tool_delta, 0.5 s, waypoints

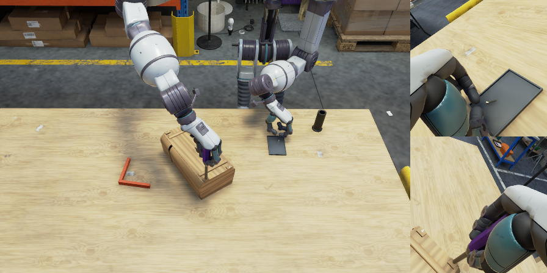R 12 1010 843, -2 100 2, 77 2 -64, 18, tips 22 38 153, 34 76 154, 9 77 154. L 342 1238 1165, -3 99 -16, -93 3 37, 0, tips 24 -44 133, 27 -73 135, 9 -54 92. Base. Camera 1260, 1 73 68, 100 -1 0

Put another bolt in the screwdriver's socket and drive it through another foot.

R501499505500500500485t503533487i497486495m499485494 L501500499500500501500t500500500i500500500m500500500 B500500500
